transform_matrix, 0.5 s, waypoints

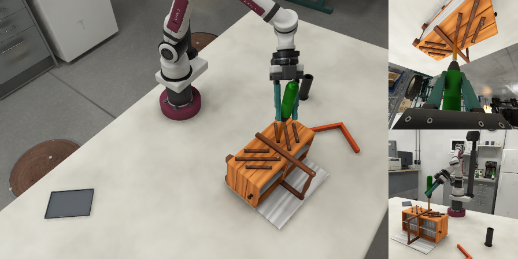R 459 -42 284, 44 -51 -74, 75 66 0, 32. Camera 645 -603 921, -44 45 -78, 77 64 -6
matrix: -0.487 0.754 0.440 0.459 0.557 0.656 -0.509 -0.042 -0.673 -0.003 -0.740 0.284; gripper: 0.032

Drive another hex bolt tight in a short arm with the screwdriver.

matrix: -0.486 0.755 0.440 0.459 0.557 0.656 -0.510 -0.042 -0.673 -0.003 -0.739 0.281; gripper: 0.001
